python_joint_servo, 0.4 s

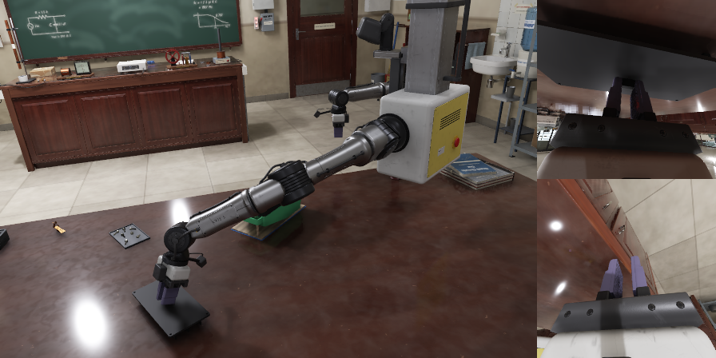R joints 90 44 -91 110 91 -89 27, 492 -187 169, -2 1 -100, 62 -78 -2, 17. L joints 34 89 -67 45 95 -49 -135, 245 931 53, 1 42 -91, -99 10 3, 17. Torso joints 249. Base. Camera -600 1326 779, 66 -63 -41, -71 -70 -6
right.servo_j([1.574, 0.768, -1.590, 1.912, 1.586, -1.547, 0.476])
right.gripper.move(0.017)
left.servo_j([0.593, 1.561, -1.170, 0.781, 1.658, -0.854, -2.351])
left.gripper.move(0.017)
torso.move(0.249)
base.move(0.000, 0.000, 0.000)

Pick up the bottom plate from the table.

right.servo_j([1.561, 0.794, -1.562, 1.971, 1.530, -1.471, 0.341])
right.gripper.move(0.019)
left.servo_j([0.610, 1.642, -1.135, 0.911, 1.591, -0.933, -2.241])
left.gripper.move(0.000)
